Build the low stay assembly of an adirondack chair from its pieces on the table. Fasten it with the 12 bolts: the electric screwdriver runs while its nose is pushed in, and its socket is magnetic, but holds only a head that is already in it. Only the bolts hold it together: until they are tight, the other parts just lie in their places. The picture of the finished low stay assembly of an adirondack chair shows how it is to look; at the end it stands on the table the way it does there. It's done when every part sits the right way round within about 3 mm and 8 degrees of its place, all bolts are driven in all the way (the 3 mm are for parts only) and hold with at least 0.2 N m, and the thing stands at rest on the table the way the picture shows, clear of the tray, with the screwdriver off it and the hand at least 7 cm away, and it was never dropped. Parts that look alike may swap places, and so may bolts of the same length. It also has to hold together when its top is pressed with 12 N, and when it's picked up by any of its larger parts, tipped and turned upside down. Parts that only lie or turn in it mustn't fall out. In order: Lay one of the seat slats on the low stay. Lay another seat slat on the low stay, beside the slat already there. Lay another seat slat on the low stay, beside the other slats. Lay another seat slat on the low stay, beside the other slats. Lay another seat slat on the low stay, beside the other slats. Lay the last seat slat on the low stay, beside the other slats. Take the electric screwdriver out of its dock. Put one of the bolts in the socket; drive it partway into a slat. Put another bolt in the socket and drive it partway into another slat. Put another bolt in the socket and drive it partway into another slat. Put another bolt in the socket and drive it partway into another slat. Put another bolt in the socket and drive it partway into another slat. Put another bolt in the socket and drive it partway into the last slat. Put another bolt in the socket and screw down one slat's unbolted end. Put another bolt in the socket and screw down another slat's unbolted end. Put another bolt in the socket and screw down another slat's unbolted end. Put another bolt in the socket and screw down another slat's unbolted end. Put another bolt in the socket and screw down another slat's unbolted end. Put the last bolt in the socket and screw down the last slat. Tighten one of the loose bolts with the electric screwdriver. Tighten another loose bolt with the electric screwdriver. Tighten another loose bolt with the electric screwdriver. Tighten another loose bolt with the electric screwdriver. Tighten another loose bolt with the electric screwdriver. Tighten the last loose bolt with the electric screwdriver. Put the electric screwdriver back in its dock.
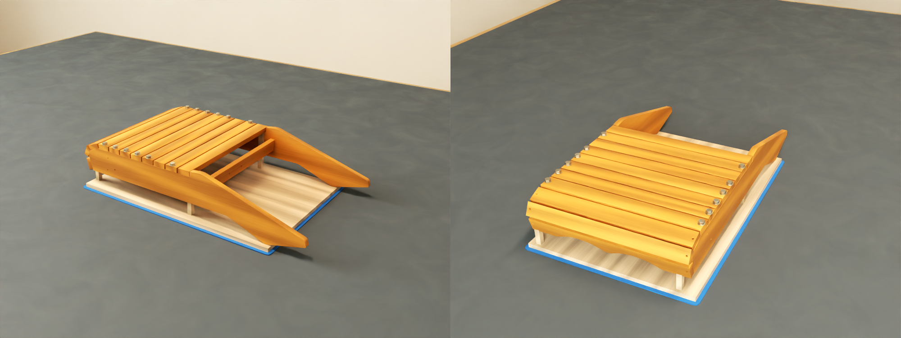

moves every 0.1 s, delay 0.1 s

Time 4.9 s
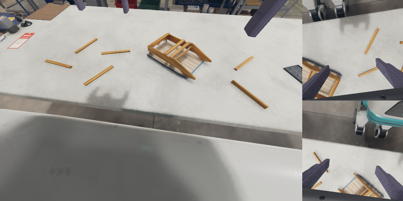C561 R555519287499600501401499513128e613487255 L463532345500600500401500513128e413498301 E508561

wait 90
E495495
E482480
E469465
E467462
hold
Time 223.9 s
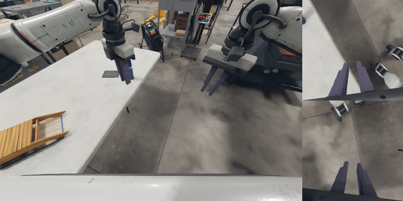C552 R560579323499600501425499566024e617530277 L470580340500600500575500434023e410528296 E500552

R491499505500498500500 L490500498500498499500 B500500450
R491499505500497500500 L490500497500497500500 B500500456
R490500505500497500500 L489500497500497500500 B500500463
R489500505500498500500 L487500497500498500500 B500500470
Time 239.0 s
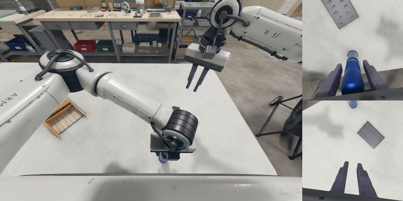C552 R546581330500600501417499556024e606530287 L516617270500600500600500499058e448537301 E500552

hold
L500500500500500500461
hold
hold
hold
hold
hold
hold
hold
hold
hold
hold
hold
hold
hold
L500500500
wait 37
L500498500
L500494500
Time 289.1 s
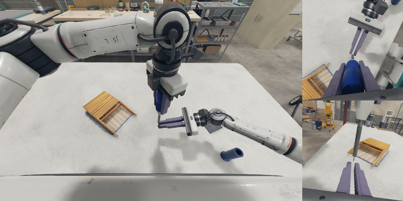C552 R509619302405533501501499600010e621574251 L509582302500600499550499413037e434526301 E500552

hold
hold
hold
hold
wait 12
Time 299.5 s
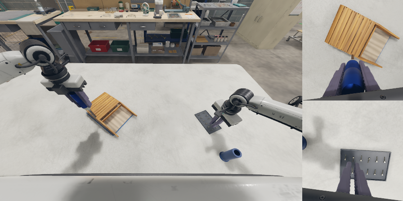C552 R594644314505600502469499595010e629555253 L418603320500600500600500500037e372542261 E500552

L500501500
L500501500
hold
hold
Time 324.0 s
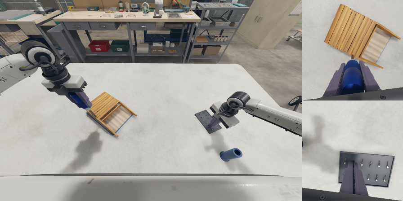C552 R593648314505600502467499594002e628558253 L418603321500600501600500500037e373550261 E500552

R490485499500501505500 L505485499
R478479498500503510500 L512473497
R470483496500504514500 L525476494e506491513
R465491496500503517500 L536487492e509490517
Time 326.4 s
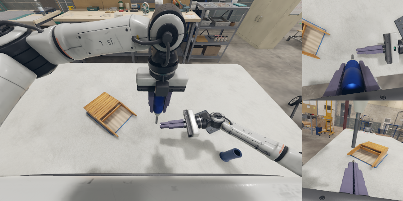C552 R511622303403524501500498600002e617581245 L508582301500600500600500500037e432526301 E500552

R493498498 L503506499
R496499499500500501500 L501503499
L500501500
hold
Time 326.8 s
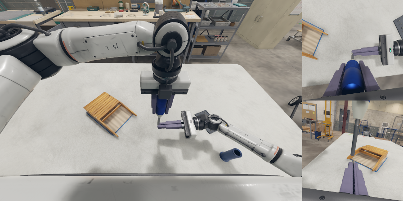C552 R509621302402519501501499600002e615584245 L509584301500600500600500500037e434527301 E500552

L500499500
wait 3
R500499500
hold
R500500500
hold
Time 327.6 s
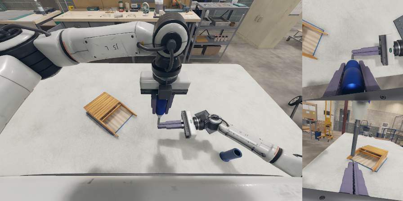C552 R509621302402519501501499600002e615584245 L509584301500600500600500500037e434527301 E500552

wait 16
L500500501
L499503503
L499505503
L499505502
R500499500 L500504501
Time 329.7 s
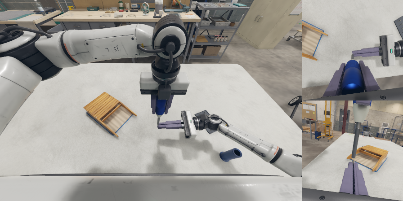C552 R509621302402519501501499600002e615584245 L509586302500600500600500500037e434529301 E500552

L500503500
L500502500
L500501500
L500500500
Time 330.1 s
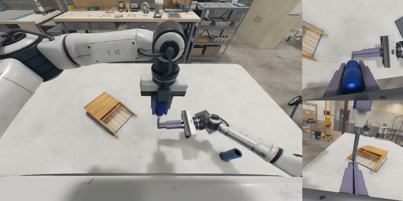C552 R509621302402519501501499600002e615584245 L509588302500600500600500500037e434529301 E500552

L500500500
hold
hold
L500499499
hold
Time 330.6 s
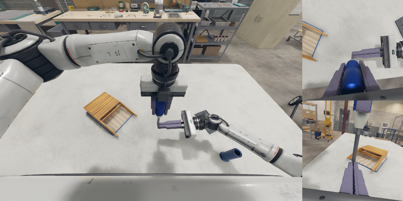C552 R509621302402519501501499600002e615584245 L509588302500600500600500500037e434530301 E500552

hold
L500499500
hold
L500500500
hold
L500500500
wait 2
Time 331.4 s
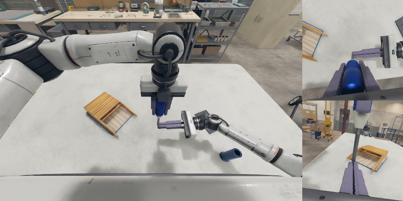C552 R509621302402520501501499600002e615584245 L509589302500600500600500500037e434530301 E500552

hold
hold
hold
hold
hold
R500499500500500501500
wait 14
L498500500
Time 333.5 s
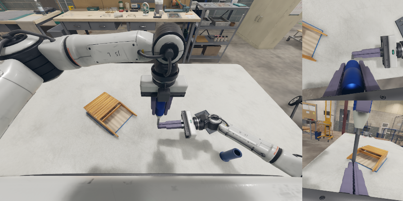C552 R509621302402519501501499600002e615584245 L509589302500600500600500500037e434530301 E500552

L497500500
hold
hold
L502500500
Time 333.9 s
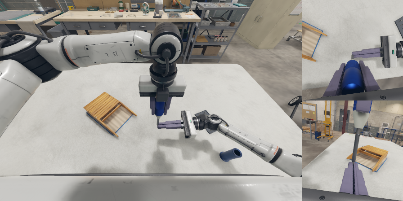C552 R509621302402519501501499600002e615584245 L509589302501600500600499500037e432530301 E500552

L504499500
L503499500
L501500500
L498500498
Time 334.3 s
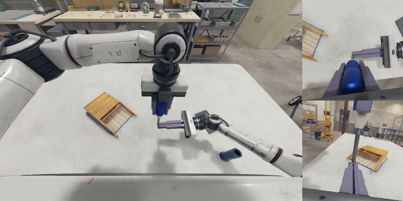C552 R509621302402519501501499600002e615584245 L509589303500600500600500500037e434530301 E500552

L497500497
hold
L499499499
L500499500
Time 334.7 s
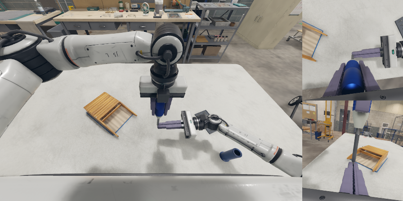C552 R509621302402519501501499600002e615584245 L509589302501600501600499500037e433530301 E500552

L500500501
L500500501
L500500500500504500500
L500500500500521500500
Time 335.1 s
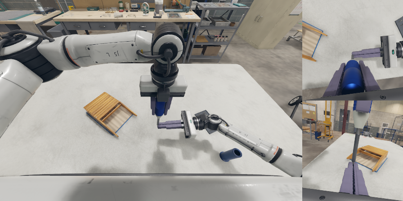C552 R509621302402519501501499600002e615584245 L509589302501600500600499500037e433530301 E500552

L500499500500538500500
L500499500500544500500
L500500500500545500500
L500500500500546500500
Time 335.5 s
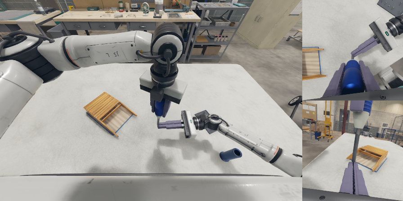C552 R509621302402519501501499600002e615584245 L509589302501600501584500446037e433530301 E500552

L500499500500546500500
L500499500500538500500
L500500499500516500500
L500500499500497500500
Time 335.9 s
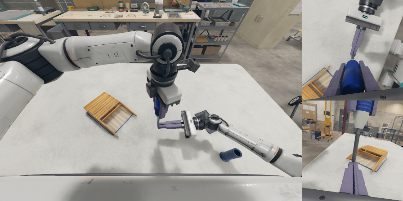C552 R509621302402519501501499600002e615584245 L508589302501600500540500408037e433531301 E500552

L500500500500491500500
L500499500499491500500
hold
hold
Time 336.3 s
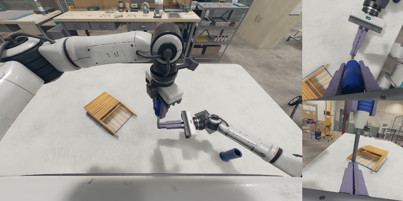C552 R509621302402519501501499600002e615584245 L508589302501600500550499414037e433531301 E500552

hold
L500500500500500500500
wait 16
R500500500500500500514
R500500500500500500508
L500499499
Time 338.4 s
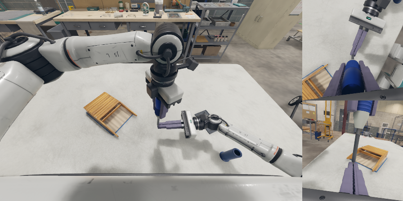C552 R509621302402519501501499600002e615584245 L508589302501600500550500414037e433531301 E500552

hold
hold
hold
hold
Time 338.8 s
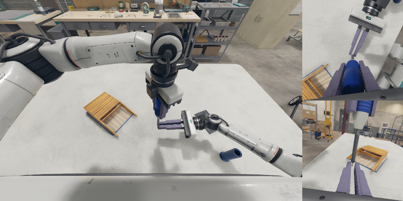C552 R509621302402519501501499600010e615584245 L508589301501600500550500414037e433531301 E500552

L500498500
L500497500
L500493500
L500490500
L500489500
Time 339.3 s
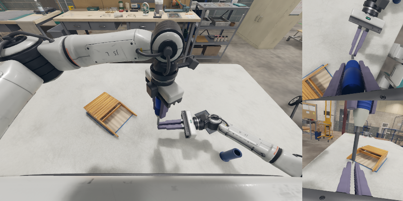C552 R509621302402519501501499600010e615584245 L508587301501600500550500414037e433530301 E500552

L500490500
L500493500
hold
hold
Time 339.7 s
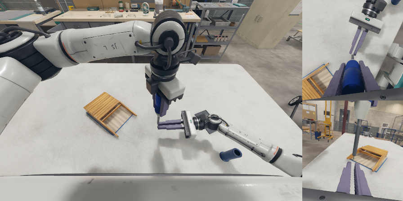C552 R509621302402519501501499600010e615584245 L508584302501600500550500413037e433528301 E500552

hold
hold
hold
hold
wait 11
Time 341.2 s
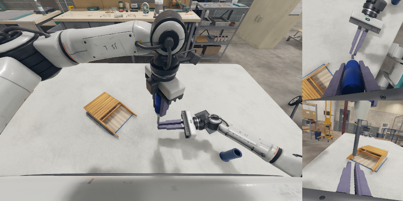C552 R509621302402519501501499600010e615584245 L508584302501600500550500414037e433528301 E500552

hold
hold
hold
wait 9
R503499499 L500496499
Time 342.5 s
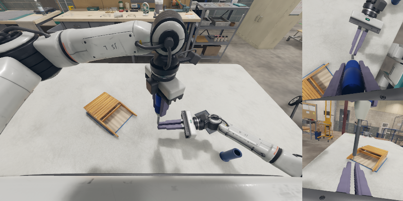C552 R509621302402519501501499600010e615584245 L508584302501600500550500414037e433528301 E500552

R507499500 L499492499
R519498501500499498500 L487493502500496500500
R533498503501499494500 L471498507500491500500
R537501506502500489500 L463502509500489500500
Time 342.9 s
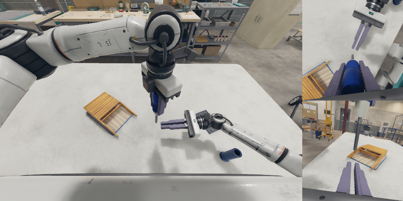C552 R515621303402522501500499600010e617582244 L504582302501600500554500416037e431527301 E500552

R532506508503499486500 L462504508500488500500
R529508509503499484500 L462504508500488500500
R528508509503499483500 L462504509499489501500
R528508508503498483500 L462504509499489501500
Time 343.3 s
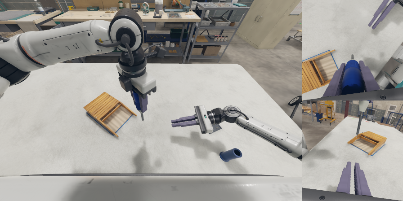C552 R529623306409543501499495600010e624572244 L487584306501600500568499427037e414530297 E500552

R529508509503498483500 L462504508500488500500
R530508509503498483500 L462503508500488500500
R530507509502498483500 L463503508500489501500
R530508509502498483500 L463504508500489501500
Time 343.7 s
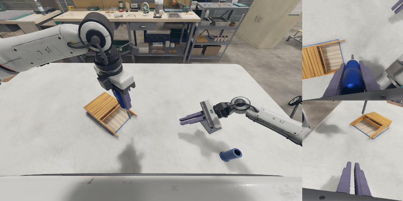C552 R542626310423564501494491599010e628564247 L470586310501600500580499440037e400532291 E500552

R530508510503498483500 L462504509500489501500e473500480
R530507509502497483500 L462504509500488500500
R530507509502497482500 L463504508500488500500
R530507508502497482500 L463504508500489500500
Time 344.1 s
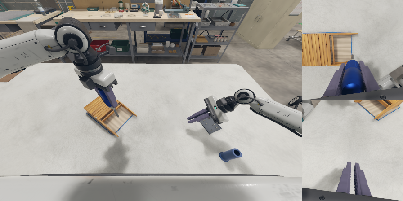C552 R555630315443582501488490599010e629560249 L454590314501600500590499456037e388533282 E500552

R530507508501497483500 L462503508500489501500
R531506509501498483500 L462503508500488501500
R531506509502497483500 L463503509500488500500
R532505509501497483500 L463503509500489500500
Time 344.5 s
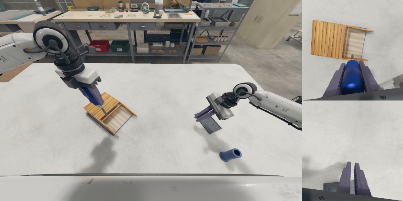C552 R569633318466594502481491598010e628558253 L437592318501600500596499472037e379534272 E500552

R532505509501497483500 L462504509500489501500
R531505509501497483500 L462504509500488501500
R531505509500497483500 L463504508500489500500
R526509508500497485500 L468503507501490500500
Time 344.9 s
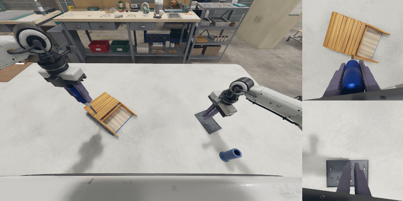C552 R582636322491600502475496597010e626558257 L420594322501600500599499490037e373535264 E500552

R519514506500498489500 L475503506501492501500
R511515503500499494500 L484505504500495501500
R504515500 L493507501
R501511499 L498506500
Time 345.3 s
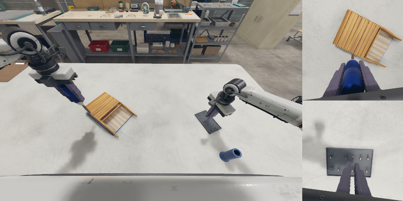C552 R589641325504600502472500596010e624559261 L410597324501600500600499500037e371536260 E500552

R500505500 L500503500
R499502500
hold
hold
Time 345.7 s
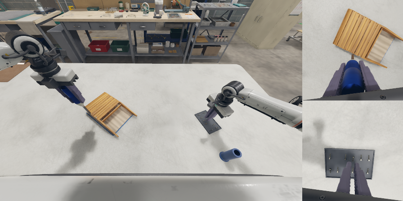C552 R589644325505600502472500596010e623561261 L410598324500600500600500500037e371537260 E500552

R500500500
hold
hold
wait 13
L500500501
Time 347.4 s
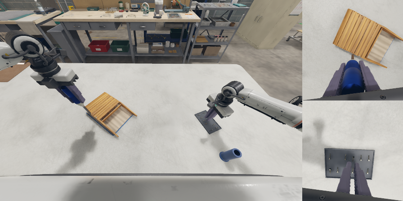C552 R589644325504600502472500596010e623561261 L410598324500600500600500500037e371537260 E500552

L499501503
L499503504
L500503504
L500503502
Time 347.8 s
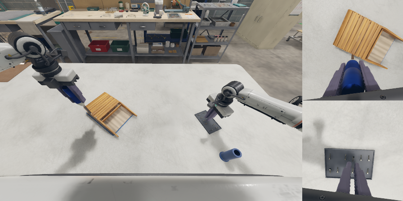C552 R589644325504600502472500596010e623561261 L410600326500600500600500500037e371537260 E500552

L500502501
L500502500
L501501500
L501501500
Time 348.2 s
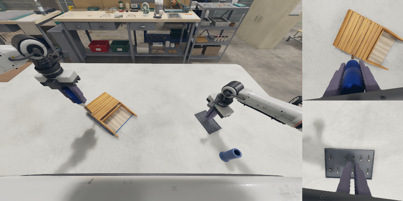C552 R589644325504600502472500596010e623561261 L410601326500600500600500500037e371537261 E500552

L501501500
L500501500
hold
L500500499
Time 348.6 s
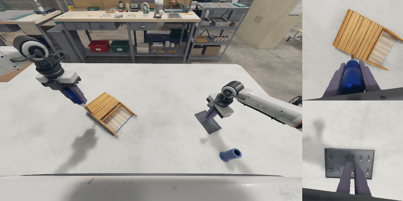C552 R589644325504600502472500596010e623561261 L410602326500600500600500500037e372538261 E500552

hold
hold
hold
Le501512500
hold
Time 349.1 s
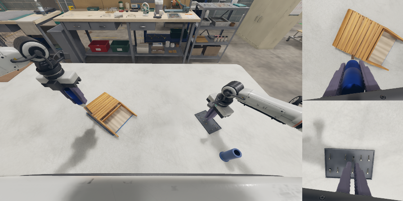C552 R589644325504600502472500596010e623561261 L410602326500600500600500500037e371538261 E500552

hold
hold
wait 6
L500499501
hold
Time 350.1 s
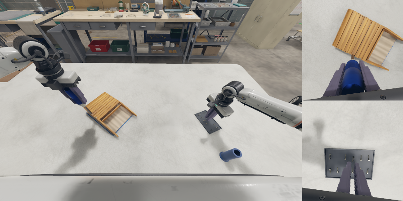C552 R589643325504600502472500596010e623560261 L410602326500600500600500500037e372541261 E500552

hold
L500500500
L500501500
L500501500
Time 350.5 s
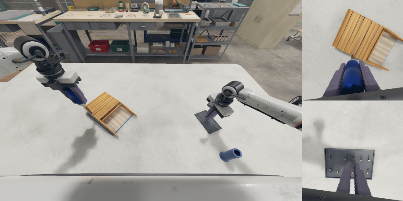C552 R589643325504600502472500596010e623560261 L410603326500600500600500500037e372541261 E500552

hold
hold
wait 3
Le501508500
hold
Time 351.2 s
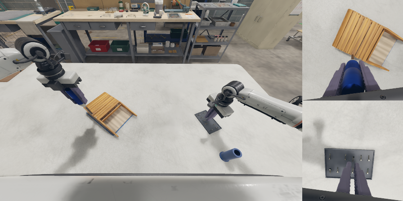C552 R589643325504600502472500596010e623560261 L410603326500600500600500500037e372542261 E500552

L500500500
hold
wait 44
L501500499
L503500498
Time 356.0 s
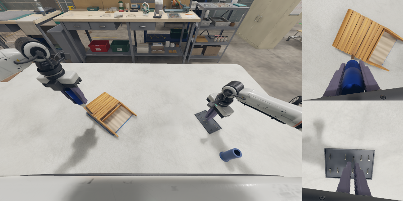C552 R589643325504600502472500596010e623560261 L410603326500600500600500500037e372543261 E500552

L504500497
hold
L500500499
L497500501
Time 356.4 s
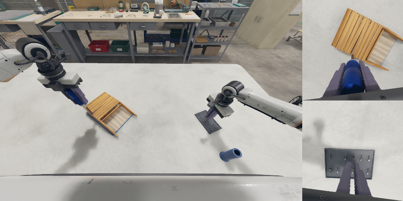C552 R589643325504600502472500596010e623560261 L411603326500600501600500500037e372543261 E500552

L495500501
L496500501
L499499500
L502499501
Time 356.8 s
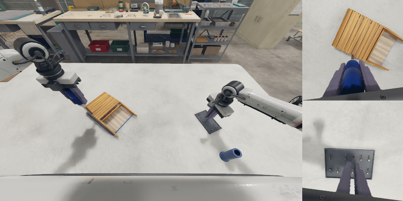C552 R589643325504600502472500596010e623560261 L410603326501600500600499500037e372543260 E500552

L505500502
hold
hold
L500500500
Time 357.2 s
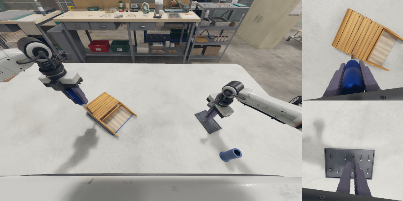C552 R589643325504600502472500596010e623560261 L411603326499600500600501500037e373543262 E500552

L499500499
L499500499
hold
hold
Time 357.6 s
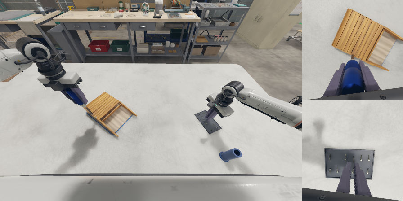C552 R589643325504600502472500596010e623560261 L410603326500600500600500500037e372543261 E500552

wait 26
L500500500
L499501500
L499503499
L499504499
L500504500
L500504500
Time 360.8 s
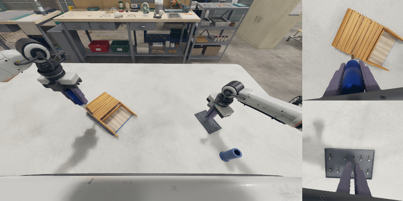C552 R589643325504600502472499596010e623560261 L410604326500600501600500500037e372543261 E500552

hold
hold
R500500500
hold
